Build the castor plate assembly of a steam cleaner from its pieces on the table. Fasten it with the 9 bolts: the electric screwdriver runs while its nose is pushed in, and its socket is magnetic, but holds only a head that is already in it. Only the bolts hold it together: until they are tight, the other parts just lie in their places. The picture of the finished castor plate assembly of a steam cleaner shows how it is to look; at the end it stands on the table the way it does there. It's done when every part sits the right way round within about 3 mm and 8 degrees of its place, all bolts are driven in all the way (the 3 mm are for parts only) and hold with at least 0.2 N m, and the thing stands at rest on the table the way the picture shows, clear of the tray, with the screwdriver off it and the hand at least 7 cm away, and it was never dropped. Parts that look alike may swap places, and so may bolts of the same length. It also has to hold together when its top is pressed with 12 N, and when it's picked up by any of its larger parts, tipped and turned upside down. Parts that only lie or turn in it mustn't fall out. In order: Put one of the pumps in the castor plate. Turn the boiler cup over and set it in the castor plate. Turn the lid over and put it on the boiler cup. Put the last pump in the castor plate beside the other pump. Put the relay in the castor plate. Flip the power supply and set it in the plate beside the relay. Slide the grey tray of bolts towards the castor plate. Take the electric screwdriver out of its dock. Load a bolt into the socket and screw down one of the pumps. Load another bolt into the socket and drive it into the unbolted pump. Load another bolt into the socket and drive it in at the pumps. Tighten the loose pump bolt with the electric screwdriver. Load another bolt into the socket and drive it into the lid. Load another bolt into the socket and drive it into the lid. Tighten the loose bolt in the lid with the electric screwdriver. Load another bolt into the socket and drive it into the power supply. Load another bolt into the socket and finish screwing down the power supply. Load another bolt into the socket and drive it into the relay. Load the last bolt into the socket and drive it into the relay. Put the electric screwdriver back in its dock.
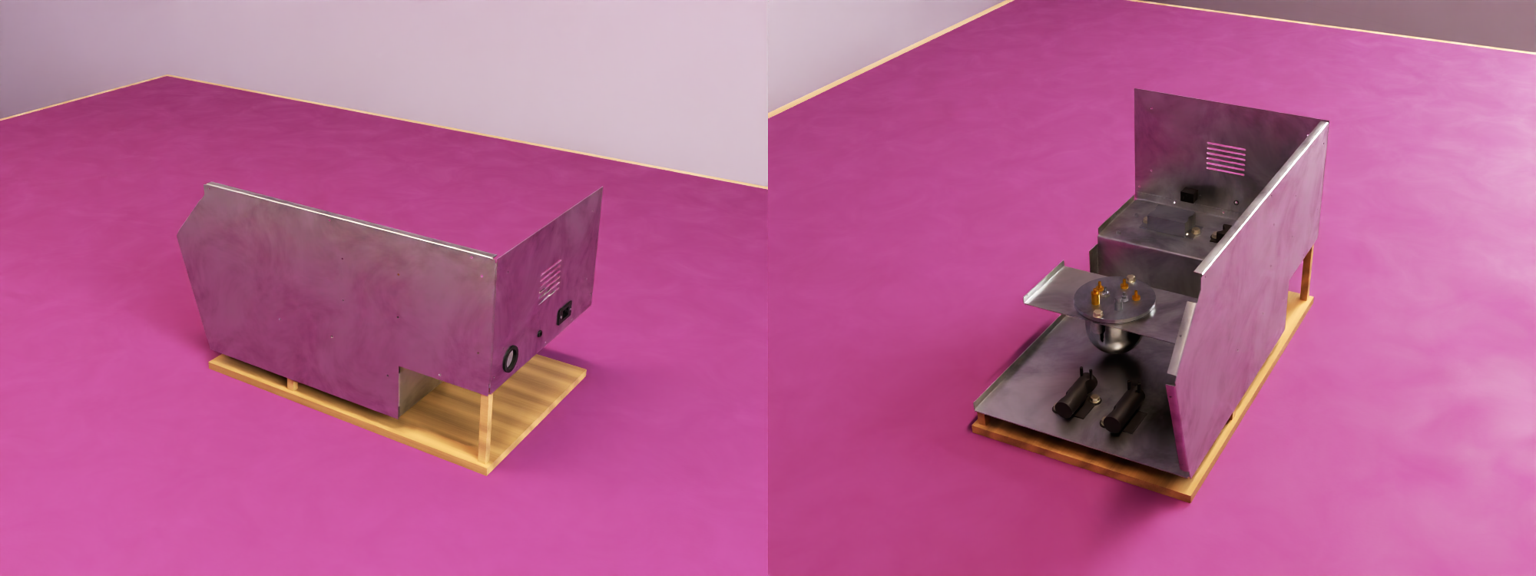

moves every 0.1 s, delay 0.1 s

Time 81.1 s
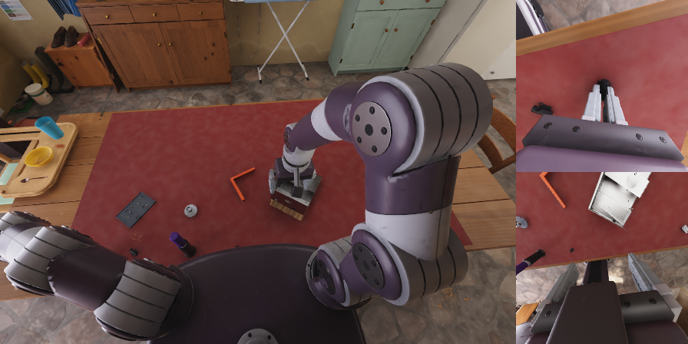C558 R527651331500600501599500513094e540539289 L349733295501600500404500530012e381614282

L500473499
L501464498
L501458499
L501460499
L501469499
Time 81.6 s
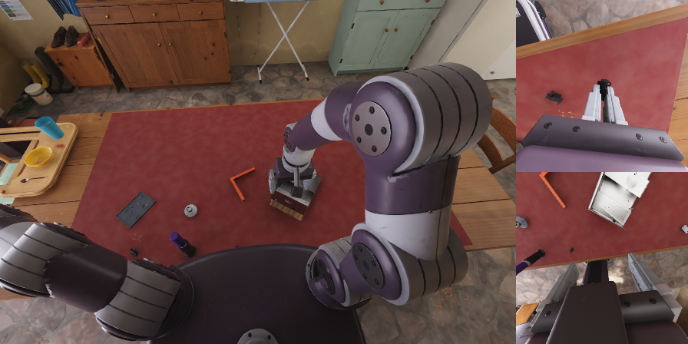C558 R527651331500600500599500513094e540539290 L349717295500600501404500529012e383598282

L501479499
L501489500
hold
hold
hold
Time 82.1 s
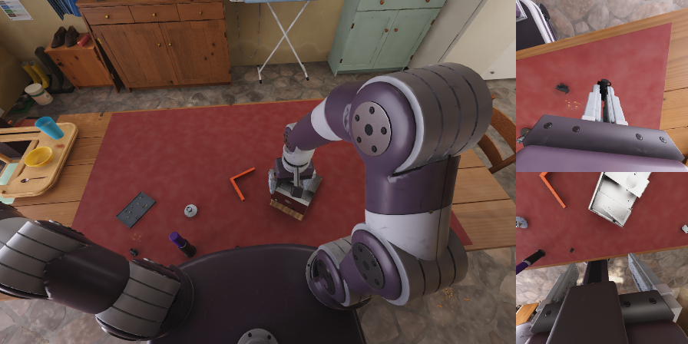C558 R527651331500600501599500513094e540539289 L349710295501600500404500530012e383593281

hold
B500499499
B501493496
B503483490
B505472484
B506462478
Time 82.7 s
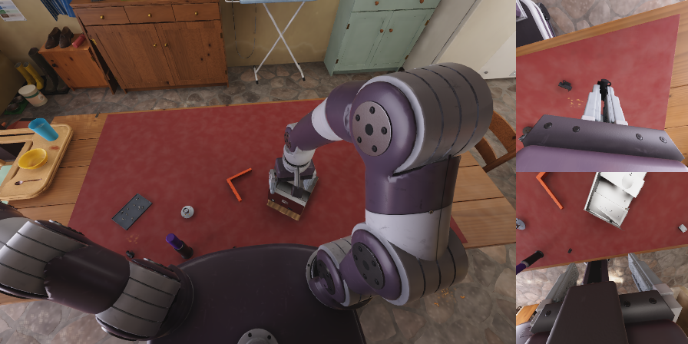C558 R528650331500600501599500513094e543539290 L351711295501600501404501529012e386593282

B508452474
B509445469
B509439465
B509434462
B510432461
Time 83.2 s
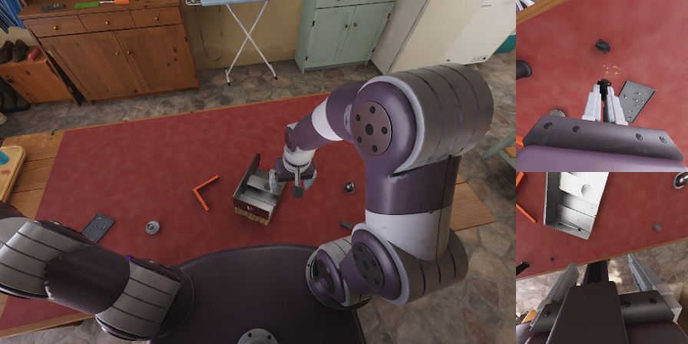C558 R528651331500600500599500513094e541539289 L350710295501600500404501530012e384593281

B510431461
B510430460
B510432461
B510436463
B509441467
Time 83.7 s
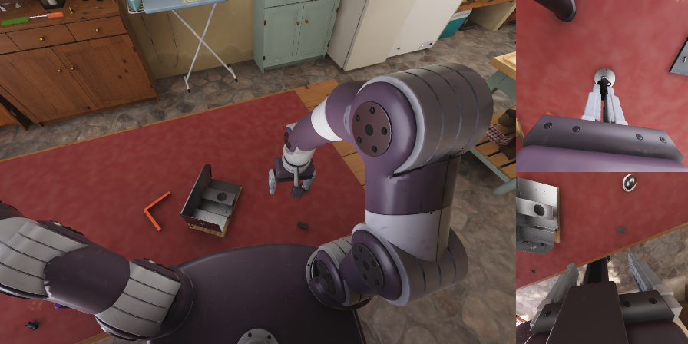C558 R527651331500600500599500513094e540539289 L349710294500600500404500529012e383593281

B508448471
B507456475
B505465480
B504476486
B502486492
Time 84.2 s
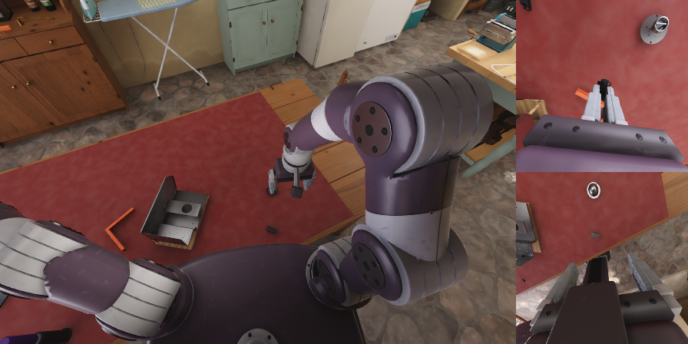C558 R526651331499600500599501513094e538539289 L348710294500600500404500529012e382593281

hold
hold
hold
hold
hold
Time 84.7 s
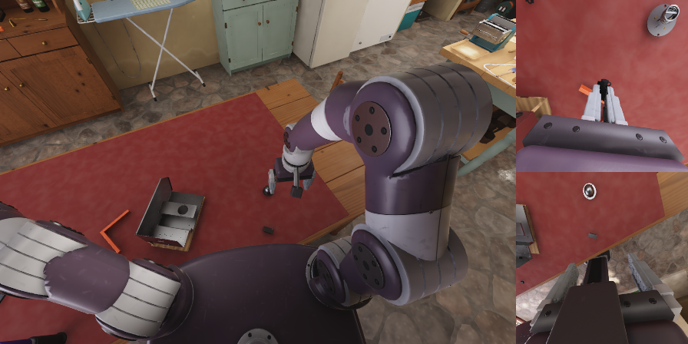C558 R527651331500600501599500513094e541539290 L349710295501600500404501529012e384593282

hold
hold
hold
hold
hold
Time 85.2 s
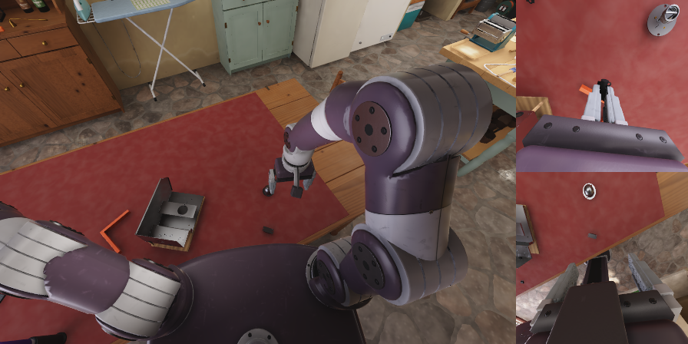C558 R527651331500600501599500513094e540539290 L349710295501600500404500529012e384593282

hold
hold
L501495499
L501491498
L501482498
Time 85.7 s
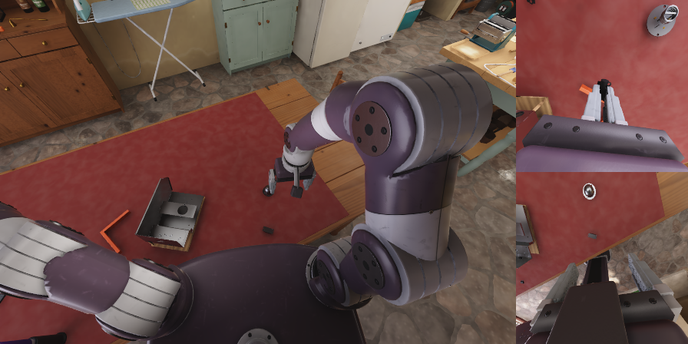C558 R527651331500600501599500513094e540539289 L349709294500600500404500530012e384592281

L501472499
L503465502500498500500
L505463504500495500500
L509467507500489499500
L513474511500483499500
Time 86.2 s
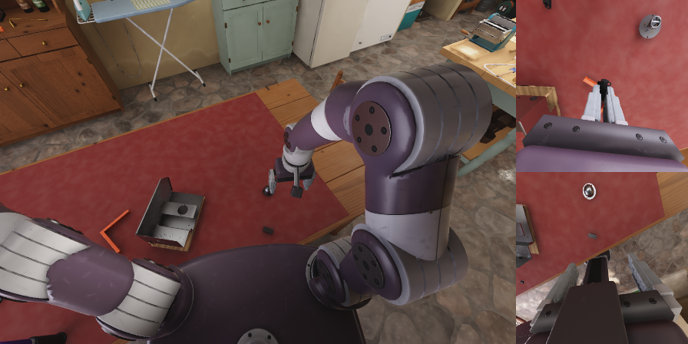C558 R527651331500600501599500513094e540539290 L351693296500600501402500522012e389578281

L517484516500476499500
L522492521500470499500
L525498523500467499500
L525500522500467500500
L525501521500467500500
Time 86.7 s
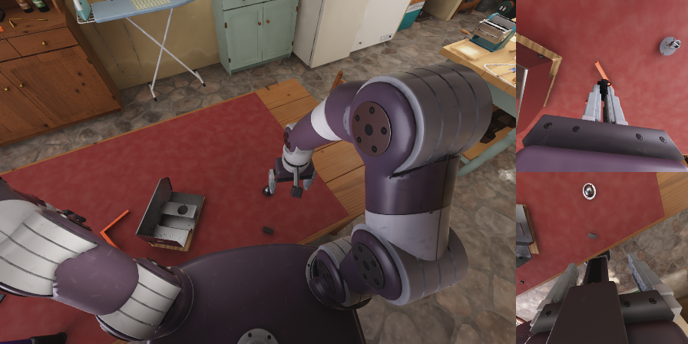C558 R527651331500600501599500513094e540539289 L361689306500600500405500470012e395573287

L524501521500466500500
L524500520500466500500
L524499519501466499500
L525498519501466499500
L526498520500467500500
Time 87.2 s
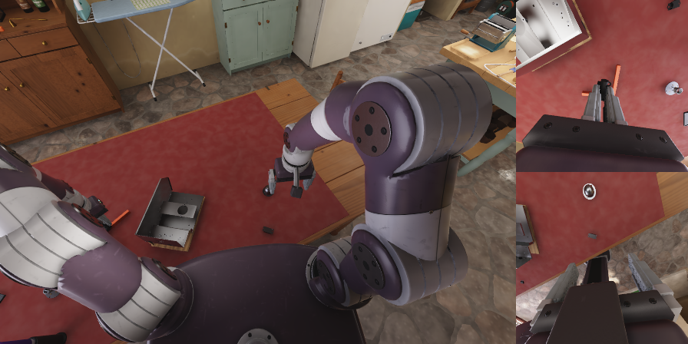C558 R527651331500600501599500513094e540539289 L373689317500600500439500421012e402572295

L527497520500467500500
L527497520500466500500
L526498520501466500500
L524499520501466500500
L524499520501466500500
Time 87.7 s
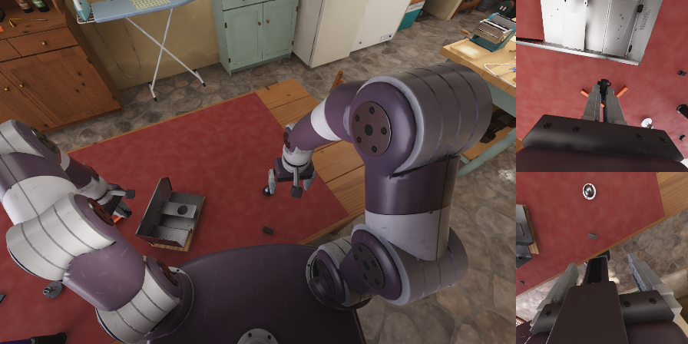C558 R527651331500600501599500513094e540539289 L386689328499600499496499400012e410571303

L524498520500466499500
L525499521500466500500
L525500521500467500500
L525500521501466500500
L525499521501466500500
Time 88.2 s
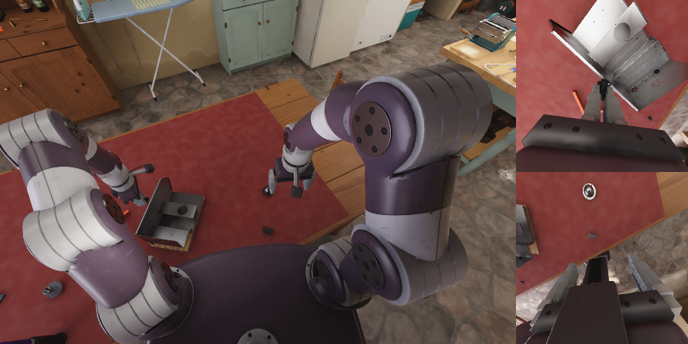C558 R527651331500600501599500513094e540539289 L399689339500600498554499416012e418572310

L524499521501466500500
L524499522501466500500
L524500521500467500500
L523500520500468500500
L520502516501472500500
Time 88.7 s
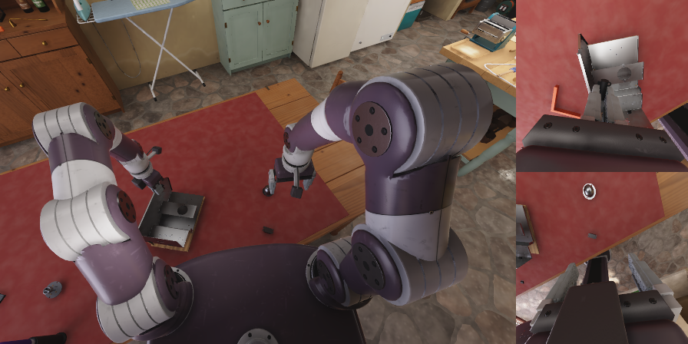C558 R527651331500600501599500513094e540539289 L411689350500600498592499461012e426574316

L516504513501478500500
L511505509500485500500
L506505505500491500500
L503503502501496500500
hold
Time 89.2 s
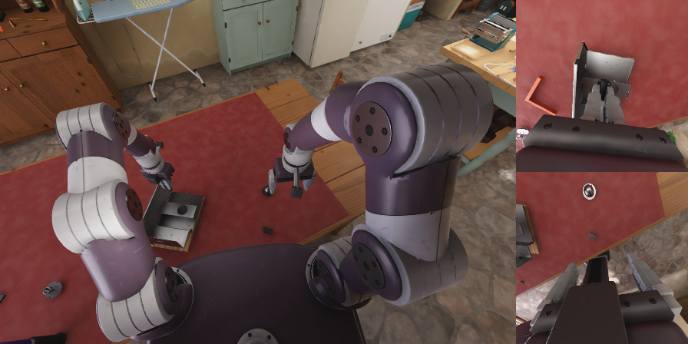C558 R527651331500600500599500513094e540539289 L416692355500600499599500485012e429577319

hold
L500499499500500500500
hold
L501499499
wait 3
L500499499
hold
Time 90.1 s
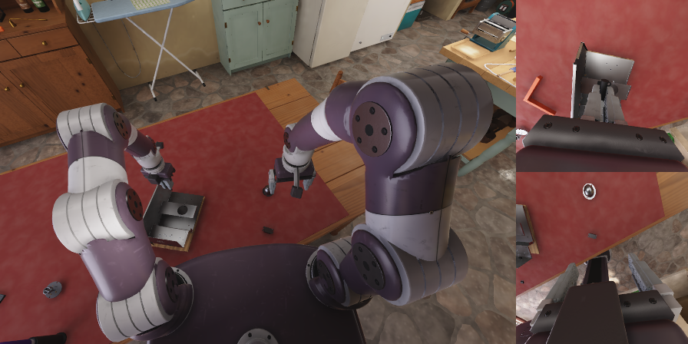C558 R527651331500600500599500513094e540539289 L416692355500600499599500485012e429577319

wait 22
L501503500
L501510501
L502521501
L503532502
L503540501
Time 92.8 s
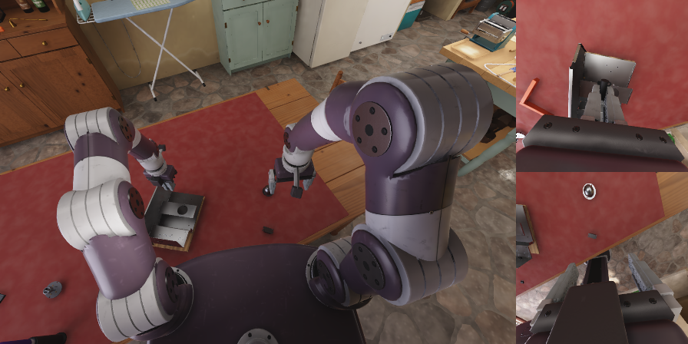C558 R527651331500600501599500513094e540539289 L416700356500600498599499485012e429584322

L502543499
L501538498
L500531499
L500521500
L500511499
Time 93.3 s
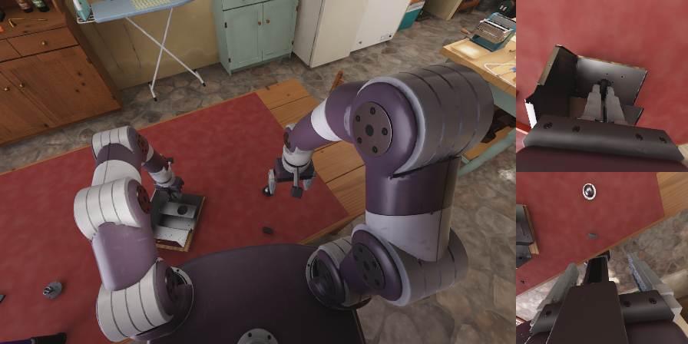C558 R527651331500600501599500513094e540539289 L417719356500600498599499485012e428600326

L501503499
L501500499
hold
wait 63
L500501499
L500504500
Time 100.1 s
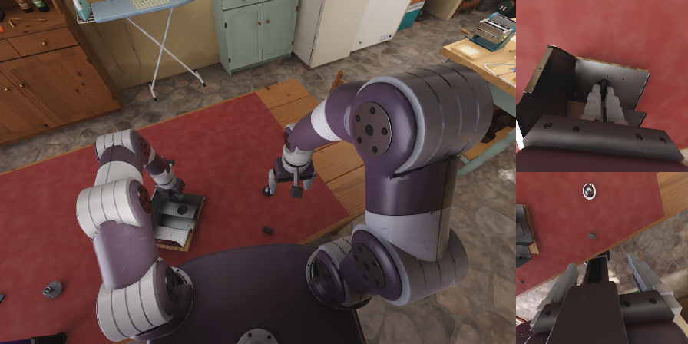C558 R527651331500600500599500513094e540539289 L417720356500600499599500485012e428601326

L500508500
L500511500
L500512498
L500512499
L500510499
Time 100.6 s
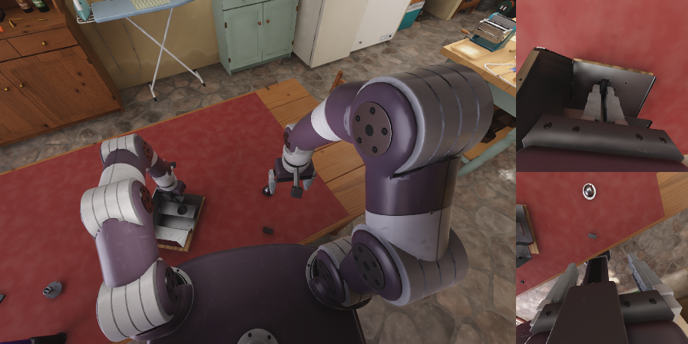C558 R527651331500600501599500513094e540539289 L417726356500600499599499485012e427606327

L500508499
L500505500
L501503500
L501501499
L500500499
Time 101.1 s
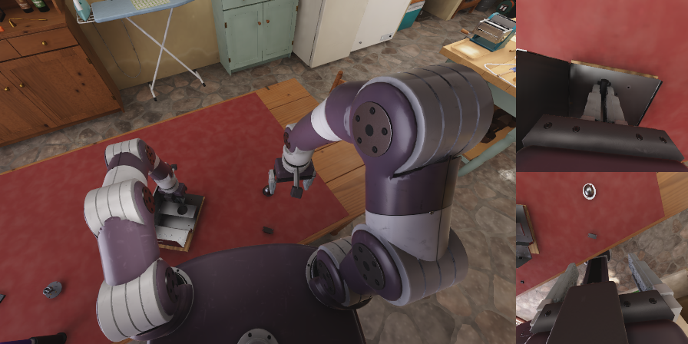C558 R527651331500600501599500513094e540539289 L417729356500600499599500485012e427609327

L500500499
hold
hold
hold
hold
hold
hold
hold
hold
hold
hold
hold
hold
L501501499
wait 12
L501501499500500500509
hold
L501501499500500500515
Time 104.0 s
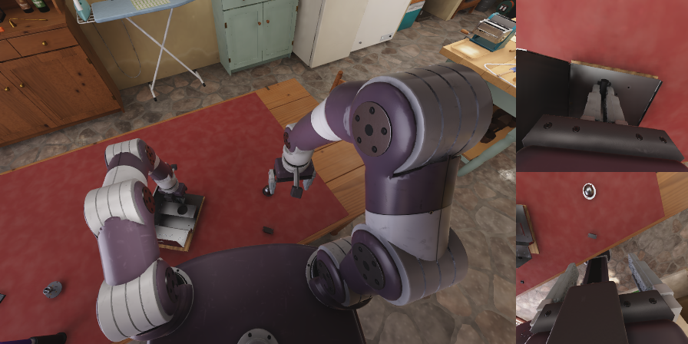C558 R527651331500600501599500513094e540539289 L417729356500600499599500486012e427609327

L501501499500500500509
hold
hold
L500497499
L501495499
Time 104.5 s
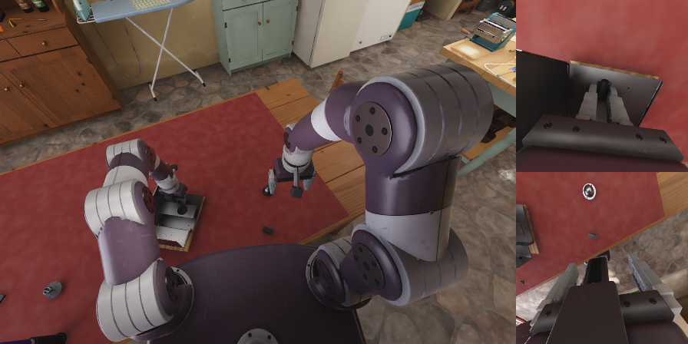C558 R527651331500600500599500513094e540539289 L417729356500600499599500485021e427609327

L501490499
L501483500
L500473501
L499465501
L499460500
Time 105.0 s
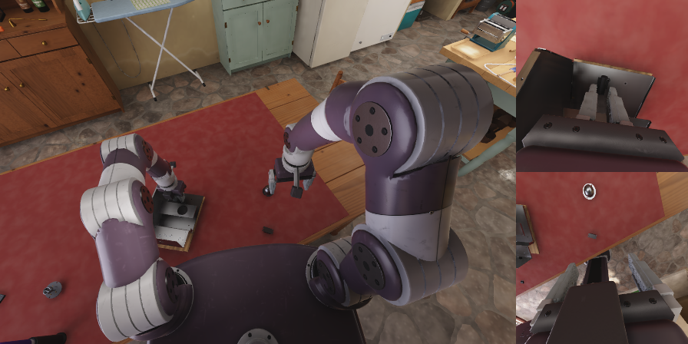C558 R527651331500600500599500513094e540539289 L417721356500600499599500485021e428600326

L501459499
L502465499
L501475499
L500486499
L500494499
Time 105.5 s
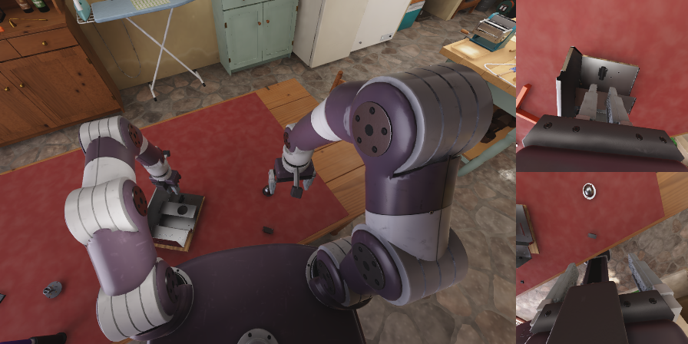C558 R527651331500600500599500513094e540539289 L417704357500600499599500485021e429587323

hold
hold
hold
hold
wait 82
R500500500500500500468
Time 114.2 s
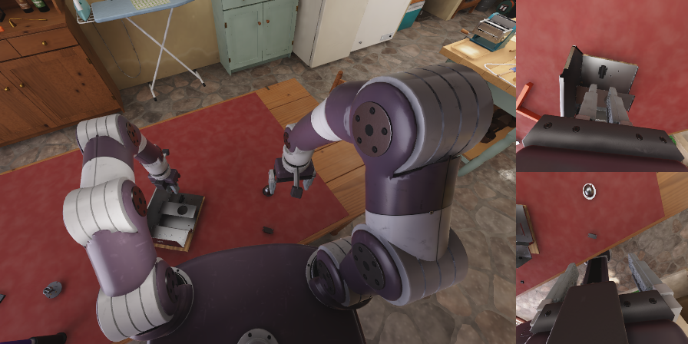C558 R527651331500600500599500513094e540539289 L417704356500600499599500485021e429586323

R500504502500501500500
R499510506500503500500
R497519513500506500500
R496527520500509500500
R496535525501512500500
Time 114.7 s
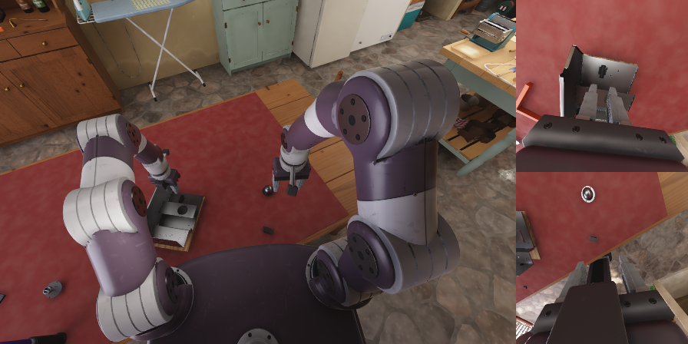C558 R525658336500600500600500505062e537544299 L417704357500600499599500485021e429587323

R496541528501513500500
R495544530501513500500
R494544531501514501500
R492544531502514501500
R492544531502513500500
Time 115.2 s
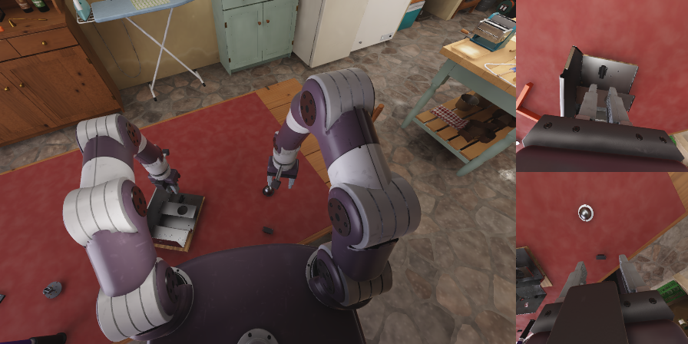C558 R522681352500600499598500480062e531562321 L417704356500600499599500485021e429586322

R492544531501513500500
R493543531501513500500
R494544532502514500500
R495544531502513501500
R496539525502510501500
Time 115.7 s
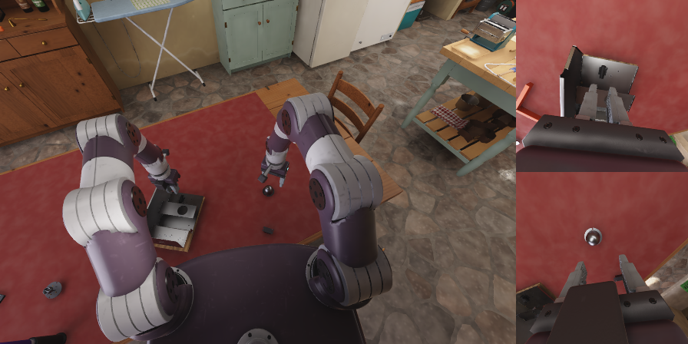C558 R519704368500600499591500458062e528586335 L417704356500600499599500485021e429586322

R497532518502508500500
R498522511502505500500
R499514506501503501500
R499506503
hold
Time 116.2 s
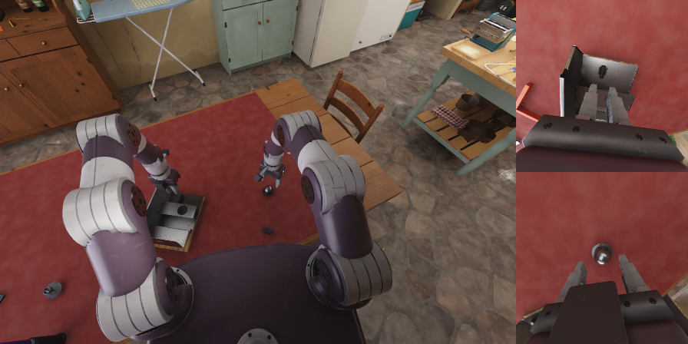C558 R518716374500600500587500450062e527598339 L417704356500600499599500485021e429586322

hold
hold
hold
hold
R501499499
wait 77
R500500499500500500494
R499503497
R498509495
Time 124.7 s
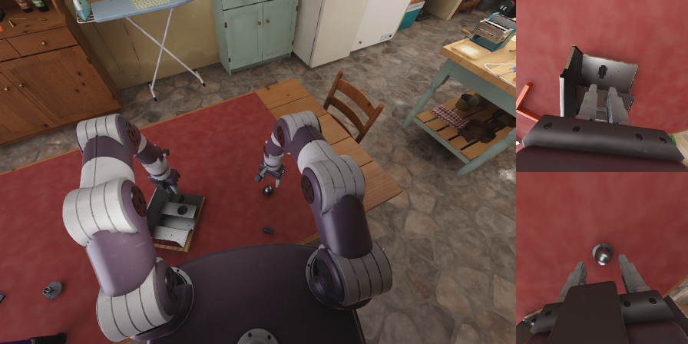C558 R517716374499600500587501450056e527599339 L417704356500600499599500485021e429586322

R497517492501500499500
R497524491
R497525493
R497522496
R499518497
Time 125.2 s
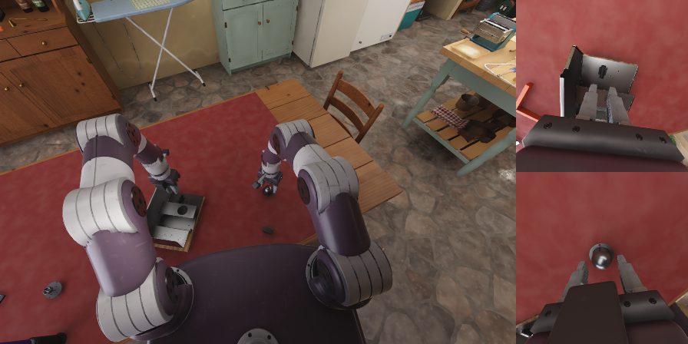C558 R516726371501600501587500450056e525608339 L417704356500600499599500485021e429586322

R500514498
R501509500
R501505500
hold
R500499499500501500500
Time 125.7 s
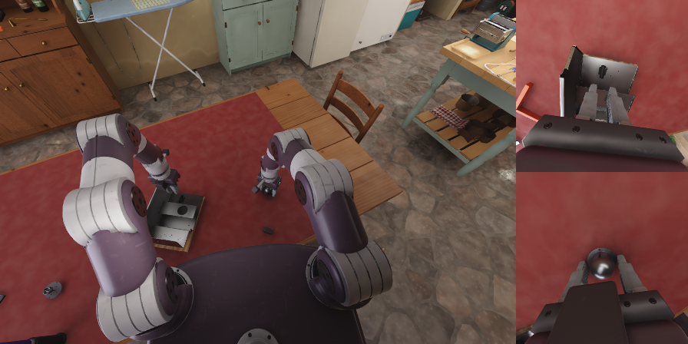C558 R515733371500600501587500450056e524613339 L417704356500600499599500485021e429586322

R500499499500501500460
R500499499500500500460
R501499499500500500460
R501499499500500500490
R501499499500500500490
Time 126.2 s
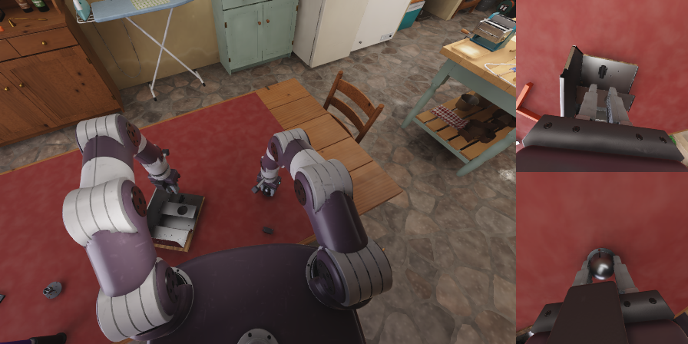C558 R515732370501600501586500450041e524613339 L417704356500600499599500486021e429586322

R500499499500500500490
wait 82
Re499498505
Re498496509
hold
Re499498507
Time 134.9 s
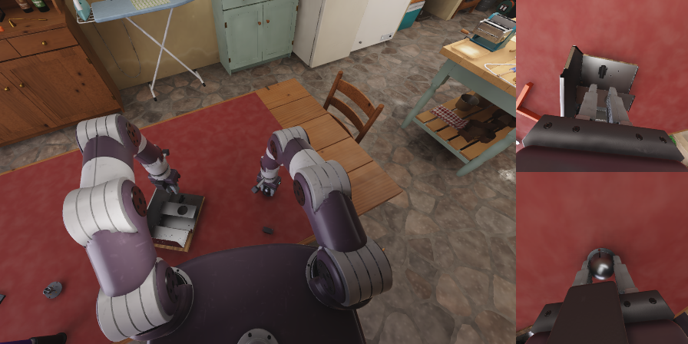C558 R515733370501600500586500450041e524612342 L417704356500600499599500485021e429587322

R501499499
Re499498506
hold
R501499499 L500498500500500500479
R501494499 L500498502502500501500
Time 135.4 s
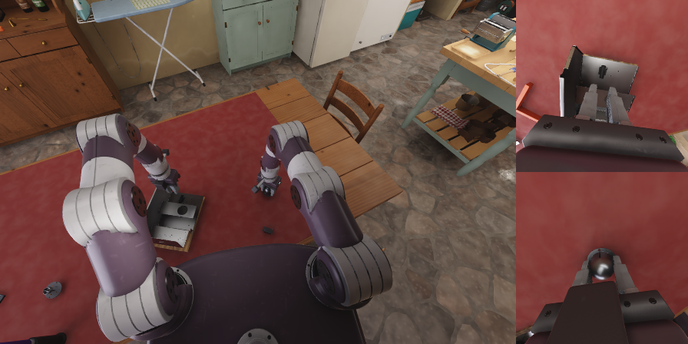C558 R515732370501600501586500450041e523611344 L417704356500600499599500485021e429586322

R501488499501500501500 L500498504504501502500
R500481501502500501500 L499496507508501503500
R500477503504500501500 L498494511511501504500
R499475505507500502500 L498492514514501504500
R500476508510501503500 L499491516516501505500
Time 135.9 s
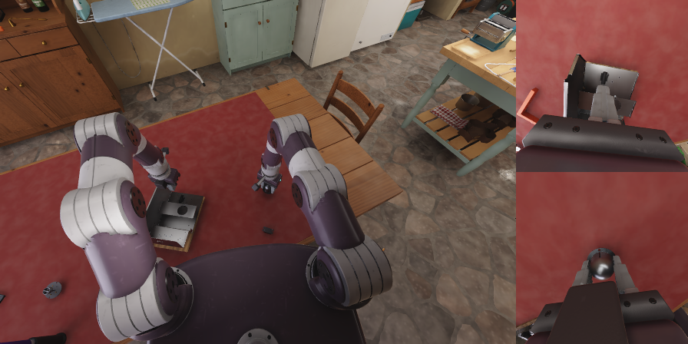C558 R515724371499600505586503450041e523601343 L416702360496599511599506485000e430584321

R501481510511501503500 L500492514515501505500
R499487510511501504500 L500493512513501505500
R501490510512501503500 L500492512513501504500
R503489512514501503500 L500491513514501504500
R503486513515501503500 L500490514516501505500
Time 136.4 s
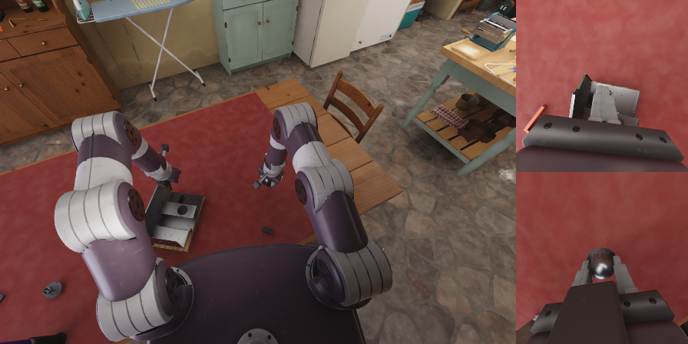C558 R515716377493596525585519450041e525594342 L415698368488592536597518486000e432582319

R503484513516501504500 L500490512517501505500
R504483511516502504500 L501489512517502505500
R504483511517502505500 L503488512516504506500
R503483509516501505500 L508488512516508507500
R501482508516499505500 L514488511515514508500
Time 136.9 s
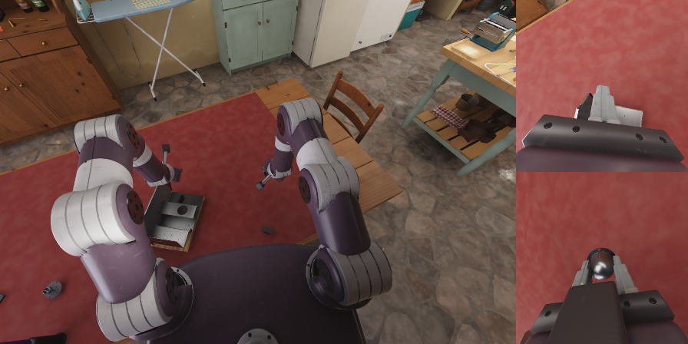C558 R517708384488585552581538457041e528591342 L416693375482577562594531488000e433583318

R498481505515497507500 L520488509514521509500
R493480503513495509500 L525488508512526510500
R488481499510492511500 L529488506511530510500
R483481495508489513500 L532487503511532510500
R480482491506487514500 L533487500512532510500
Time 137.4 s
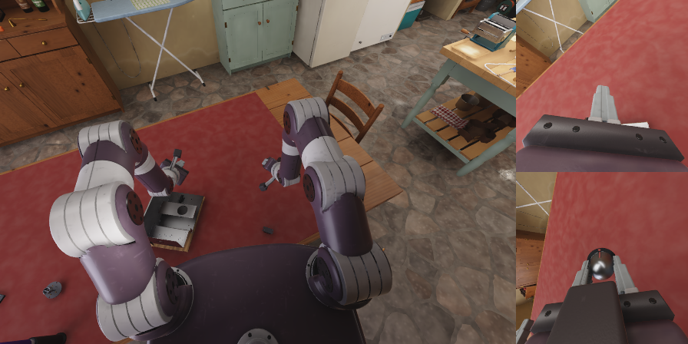C558 R514698385471568567577558474041e532590342 L428687380502559581576551461000e431586317

R479482488504486515500 L534488497513532509500
R479482485503485517500 L535490494514532507500
R479483482501485518500 L535490491515531506500
R478483480500484518500 L534490487517530505500
R479483477499484518500 L534489484518530504500
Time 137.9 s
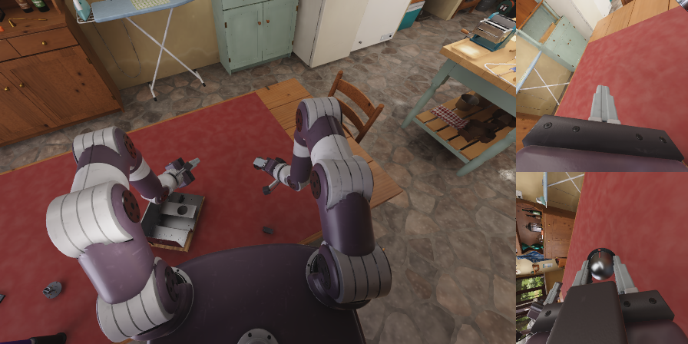C558 R503689379439551560561579495041e539591343 L446682378540541582540572444000e427591316

R481483474498483519500 L534489481519530504500
R483482473497482519500 L531488480520530503500
R485482472496481519500 L529488478520530502500
R487481469495480518500 L527488475521530501500
R489480467495479518500 L525488473521529500500
